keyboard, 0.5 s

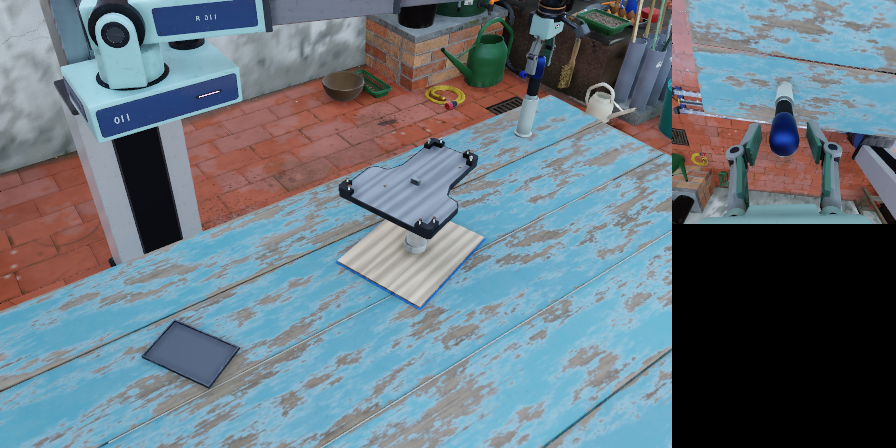R 521 672 1426, 1 100 2, -72 2 -69, 58. Base. Camera 878, 0 65 76, 100 0 0

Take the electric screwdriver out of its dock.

> f11 w1
